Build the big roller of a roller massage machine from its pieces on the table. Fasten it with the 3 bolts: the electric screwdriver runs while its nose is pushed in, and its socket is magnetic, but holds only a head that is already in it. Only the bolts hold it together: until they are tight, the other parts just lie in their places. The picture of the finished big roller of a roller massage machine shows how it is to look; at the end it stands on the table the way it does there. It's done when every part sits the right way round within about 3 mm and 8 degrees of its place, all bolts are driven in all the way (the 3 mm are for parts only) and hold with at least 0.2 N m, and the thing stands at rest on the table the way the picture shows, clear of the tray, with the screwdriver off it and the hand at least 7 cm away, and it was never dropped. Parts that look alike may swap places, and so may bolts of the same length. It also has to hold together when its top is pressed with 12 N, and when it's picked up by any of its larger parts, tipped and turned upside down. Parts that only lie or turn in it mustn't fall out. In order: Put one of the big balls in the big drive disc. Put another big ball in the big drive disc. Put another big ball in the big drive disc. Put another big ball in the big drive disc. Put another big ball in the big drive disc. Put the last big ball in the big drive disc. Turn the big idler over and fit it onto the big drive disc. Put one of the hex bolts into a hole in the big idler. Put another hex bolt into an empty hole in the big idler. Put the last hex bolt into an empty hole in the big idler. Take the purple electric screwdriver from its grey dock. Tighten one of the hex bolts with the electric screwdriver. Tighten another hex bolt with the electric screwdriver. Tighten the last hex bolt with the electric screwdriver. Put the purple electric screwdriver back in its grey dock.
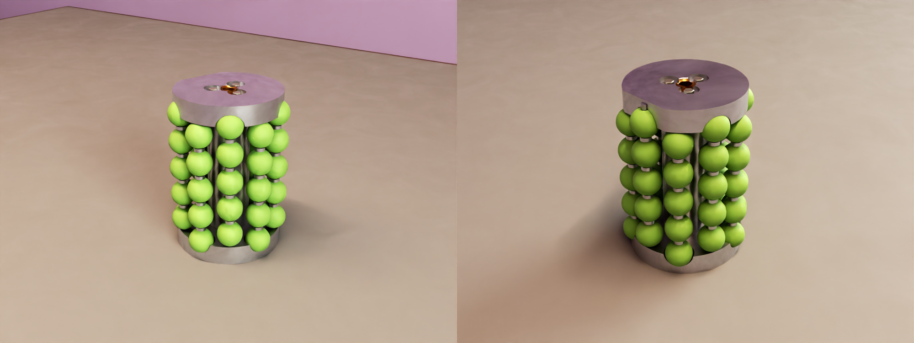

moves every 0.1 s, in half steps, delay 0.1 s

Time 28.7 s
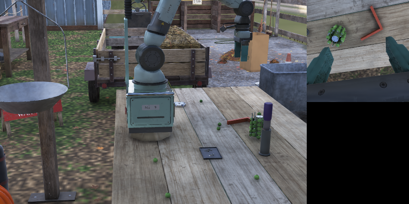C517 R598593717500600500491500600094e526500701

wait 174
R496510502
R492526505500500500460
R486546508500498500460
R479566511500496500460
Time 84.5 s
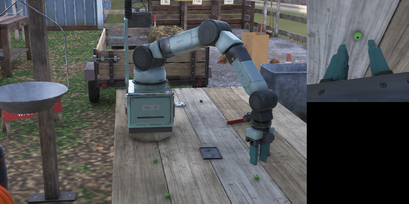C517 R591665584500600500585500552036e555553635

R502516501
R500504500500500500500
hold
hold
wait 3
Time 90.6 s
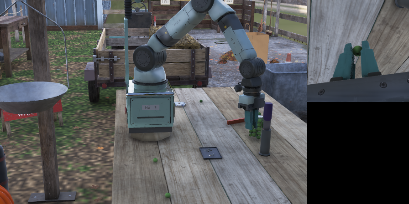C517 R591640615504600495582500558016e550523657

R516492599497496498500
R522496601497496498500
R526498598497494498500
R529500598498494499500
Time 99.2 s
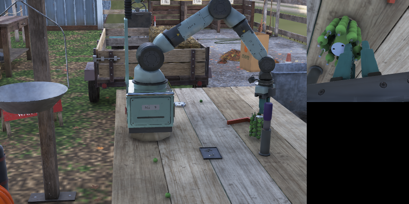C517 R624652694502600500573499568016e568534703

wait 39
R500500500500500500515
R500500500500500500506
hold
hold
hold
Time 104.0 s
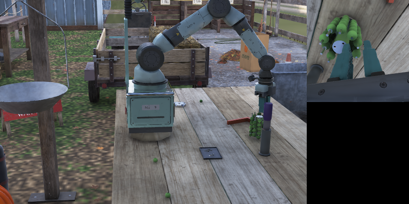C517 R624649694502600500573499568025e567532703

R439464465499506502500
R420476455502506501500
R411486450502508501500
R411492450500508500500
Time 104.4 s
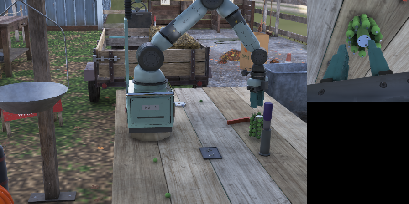C517 R611642687502600500576499565036e558521699

R411494445499508502500
R413496444499510502500
R414496442499512502500
R417496444500510500500
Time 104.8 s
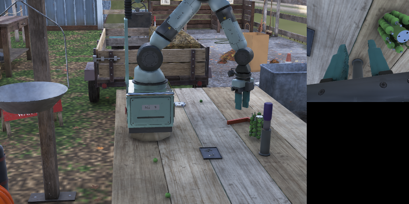C517 R592640675502600499580499560036e550513692

R417498440502510501500
R420500439501510503500
R422502436499512502500
R424500432500512500500
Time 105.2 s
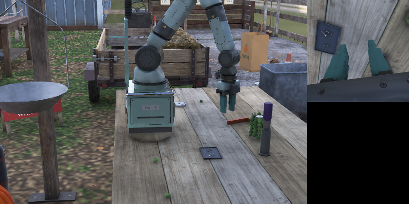C517 R574640662501600500585499553036e542508682

R425500430500510500500
R426500429499510502500
R427500427499512502500
R429500428499512502500
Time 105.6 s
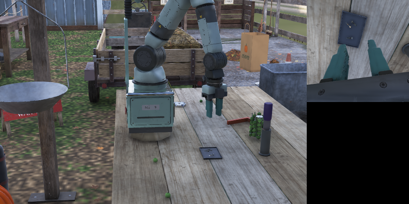C517 R557640646501600500589499546036e534506671

R422504433499512502500
R418508442500510500500
R413512451500510500500
R408516459501510503500
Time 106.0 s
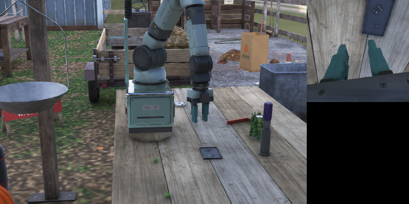C517 R541641632501600500592499538036e526506660

R404518469499510502500
R403520478500510500500
R402524484500510500500
R407532487499510502500
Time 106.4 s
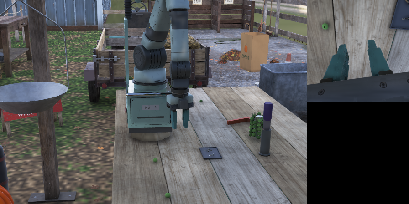C517 R522644625501600500595499532036e514508648

R415550490499508502500
R430566492500508500500
R454572495500506500500
R476568497499504502500
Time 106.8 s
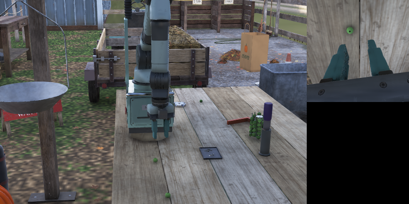C517 R502655622501600500597499525036e500516634

R491552499
R497534501500502500500
R500516500
hold
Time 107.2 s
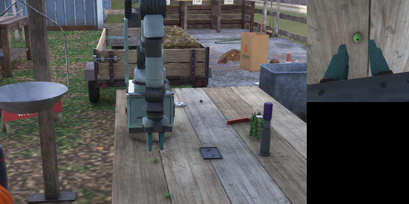C517 R498667621500600500597500522036e496527623

R500500500
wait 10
R500512500
R500528500
R500540500
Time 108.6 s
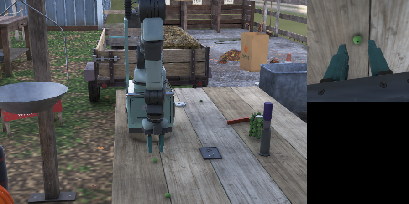C517 R498670622500600500597500522036e496528622

R499544502
R499538502
R500526500
R500512500
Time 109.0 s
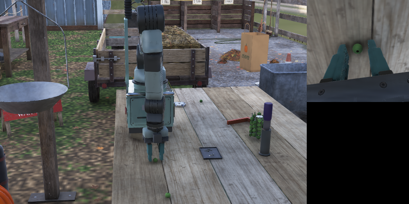C517 R498678622500600500598500522036e494537615

R500504500
hold
hold
R500500500500500500464
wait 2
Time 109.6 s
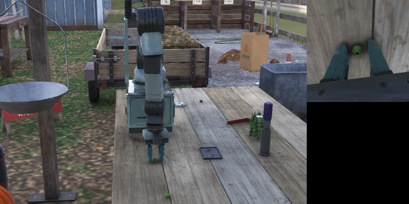C517 R498679622500600500598500522036e494539614

hold
hold
hold
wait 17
R500496500
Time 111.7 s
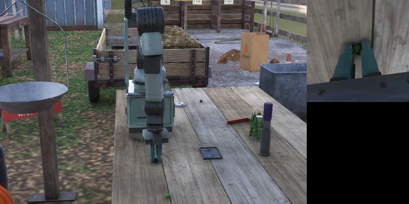C517 R498679622500600500598500522016e494539614

R500482500
R501464498500498500500
R504442498500490500500
R509424501498480499500
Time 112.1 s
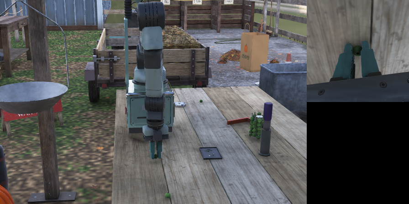C517 R499673622500600500597500524016e495535617

R520414503498474499500
R533410504498468499500
R549420504498466499500
R565432505498464499500
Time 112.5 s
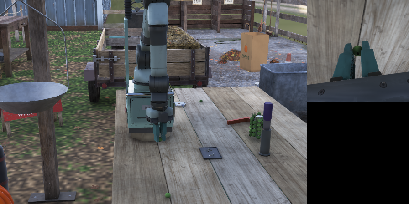C517 R504655622501600498590500544016e500517632

R578450506498462499500
R588462510498460499500
R590470513498458499500
R592474519498456496500
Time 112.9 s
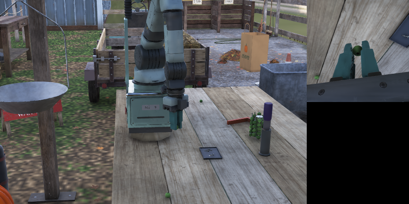C517 R521644624502600497573500568016e510508647

R591476528498454496500
R587480535498454496500
R583486544499454497500
R579492551499454497500
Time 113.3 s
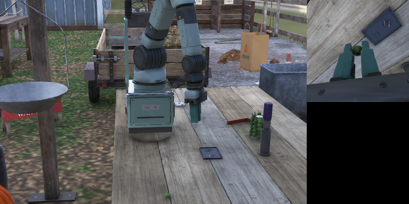C517 R541639631506600497545500589016e518505656

R575496561500454496500
R572500566500452496500
R572500566500452496500
R574500562500452496500
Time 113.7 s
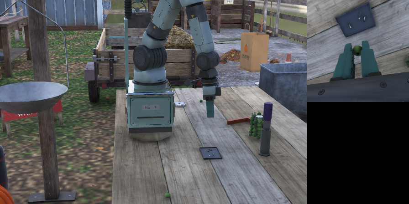C517 R557638645509600499510500599016e524505662

R575500558500454496500
R579500556500452496500
R582500550500452496500
R582500546502456497500
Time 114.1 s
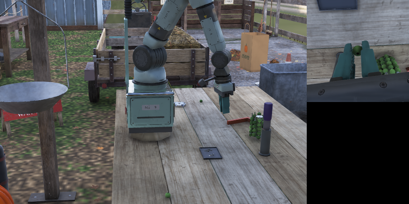C517 R574638657511599503474500597016e531507665

R585500545502456497500
R585502545502456497500
R588504545502458497500
R586504544502460497500
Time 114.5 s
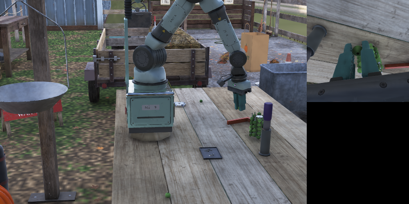C517 R593639667511599508443500582016e540512665

R584504543502462497500
R586506544502464497500
R587512542502466497500
R584518540502470497500
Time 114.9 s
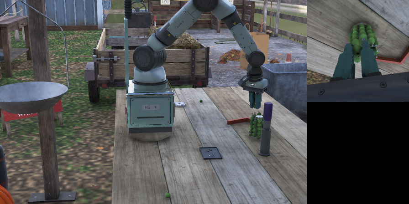C517 R612640677510599513422500563016e550520664

R568526530501476498500
R549532523501482498500
R527532514501490498500
R508526502
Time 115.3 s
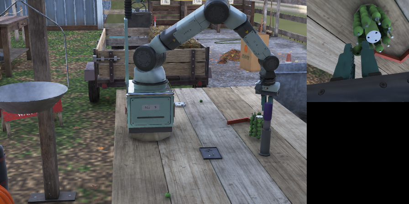C517 R625646683509598515413500549016e561531664

R500514500500500500500
hold
hold
hold
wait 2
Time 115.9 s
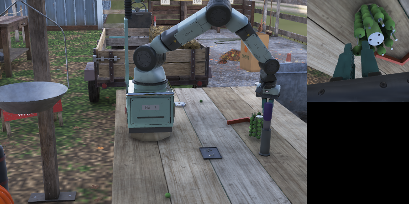C517 R625648683509598515413500549016e563534664

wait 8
R500504500497500501500
R498510499496500502500
R500510500
R500506500
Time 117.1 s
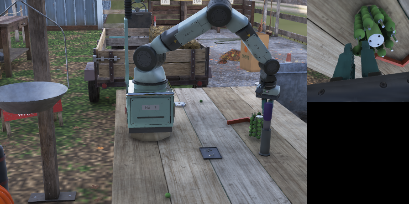C517 R625650683508599514413500549016e563534665

R501504503
hold
R501502503
R501502503
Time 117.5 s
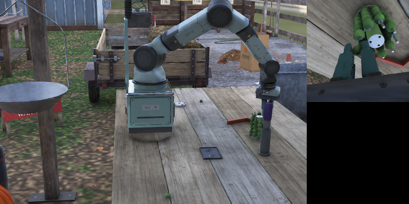C517 R625650684508599514413500549016e564535665

R501502503493498503500
R502502501486498508500
R500500500485500509500
R500500500485502509500
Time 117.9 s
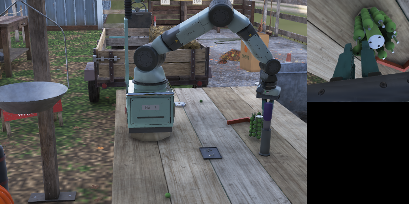C517 R625651684504600507412500548016e566535669

R500502500486500508500
R501504498490500505500
R500504500
R500506500
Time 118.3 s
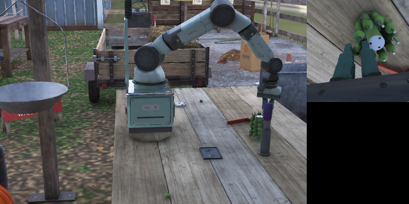C517 R625651684499600499413500549016e568536676

hold
hold
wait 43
R500500500500500500515
R500500500500500500506
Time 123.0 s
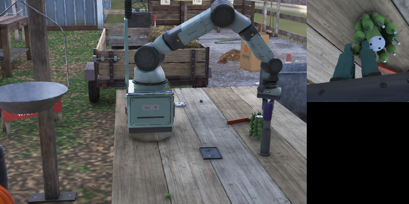C517 R625652684499600498413500549016e568536676

hold
hold
hold
hold
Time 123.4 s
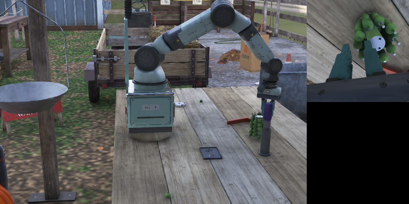C517 R625652684499600498413500549022e568536676

hold
R500490500
R500478500500500500514
R487464490500504500500
R467456477500508500500
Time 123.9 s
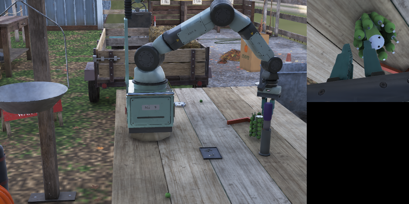C517 R625650684499600499413500549025e567535676

R446460462500514500500
R428474449500518500500
R419486441500520500500
R419492441500522500500
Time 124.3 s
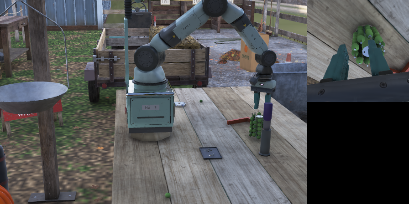C517 R614642676499600498418500557036e558524673

R420494439500524500500
R420496439502524501500
R421498437502524501500
R421498437499526502500
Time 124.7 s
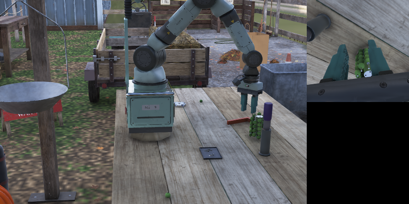C517 R597641663500600499429500570036e548517667

R424498437499528502500
R426498433500528500500
R429498433500528500500
R428498430500530500500
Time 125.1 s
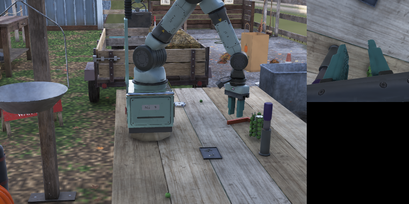C517 R580640649499600499445500583036e539512662

R433498430500528500500
R430500426500530500500
R432500427500530500500
R433500426500530500500
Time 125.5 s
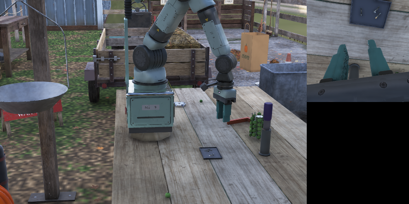C517 R565640633499600500465500594036e530511655

R434500424500532500500
R434500424500532500500
R435500422500530500500
R438502422500530500500
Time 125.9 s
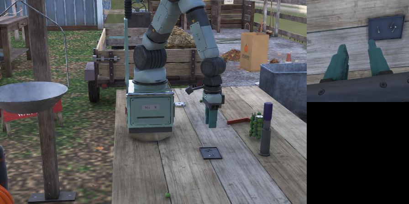C517 R550640616500600500488500599036e522511647

R441502421499530502500
R442504422499530502500
R445508421500528500500
R443510418500530500500
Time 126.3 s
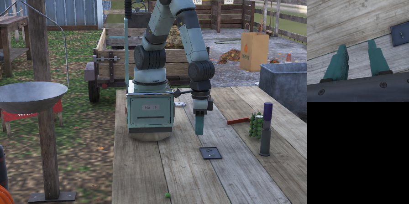C517 R537640599499600500511500599036e515514640

R445512417498528499500
R447516418498526499500
R450518417500526500500
R453518417500526500500
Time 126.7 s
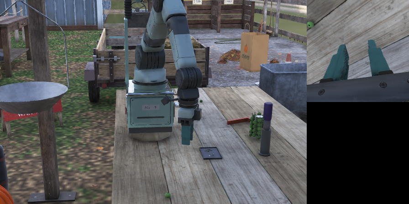C517 R525643581500600500532500595036e509521630

R450522413498526499500
R454528418498522499500
R457546424500522500500
R464562436499520502500
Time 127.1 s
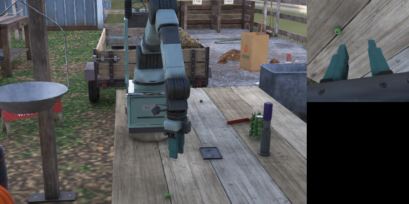C517 R515648562501600500549499587036e505532620

R476570455497516501500
R489568477498514499500
R496554491
R499538497500504500500
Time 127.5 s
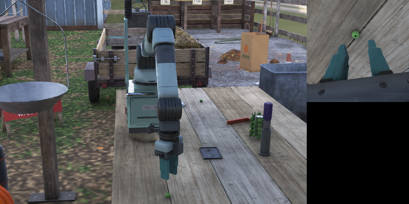C517 R510661553500600500559500580036e503547611

R500518500
R500508500
hold
hold
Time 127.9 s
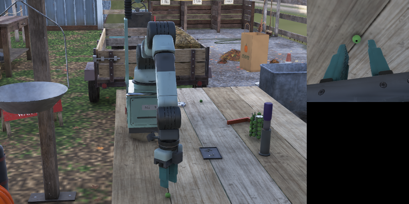C517 R509668552501600500562499579036e504551609

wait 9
R500502500
R500514500
R497530501
R497540501
R498546499
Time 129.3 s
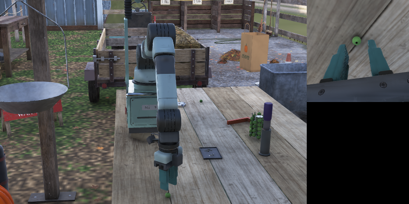C517 R509671552500600500562499579036e504553608

R498536499
R500524500497500501500
R500510500
R500504500500500500500
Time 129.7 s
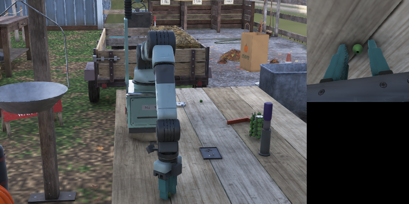C517 R509678552500600500562500579036e504559606

hold
R500500500
R500500500500500500464
hold
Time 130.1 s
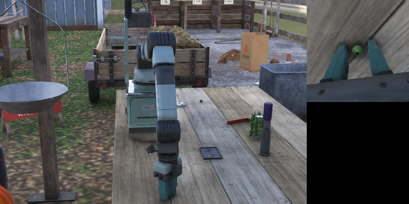C517 R509679552500600500562500579036e504560606

hold
hold
hold
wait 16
R500496500
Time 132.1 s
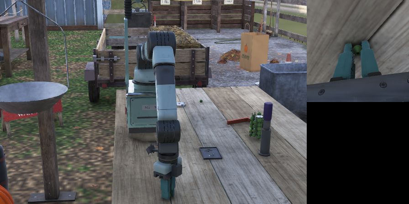C517 R509679552500600500562500579016e504560606

R499484502
R502468504500498500500
R513456520500494500500
R528446538500488500500
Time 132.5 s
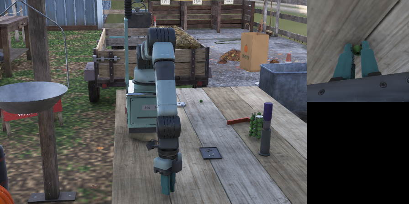C517 R509674553500600499561500579016e504556607

R540444553500484500500
R548442563499480497500
R551444569499478497500
R552446572501476498500
